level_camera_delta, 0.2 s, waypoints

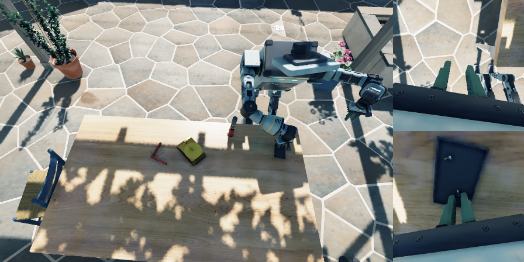R 621 1403 688, 0 100 1, -97 1 -22, 11. L 1005 1148 757, -1 99 -15, -96 3 28, 30. Base. Camera 2187, 0 86 50, 100 0 0

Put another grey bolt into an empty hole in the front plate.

R499503501 B500500500
